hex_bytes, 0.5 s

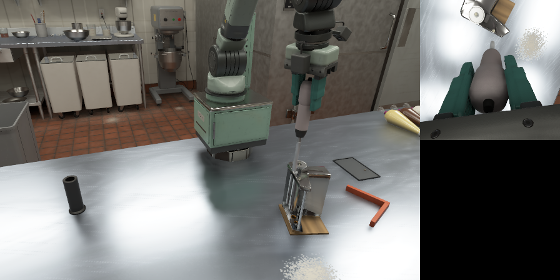R 219 200 607, 10 99 10, 64 1 -77, 35. Camera 579, 1 44 90, 100 -1 0

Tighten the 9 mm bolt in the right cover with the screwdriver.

84F8388AD7EF8097BDBA7
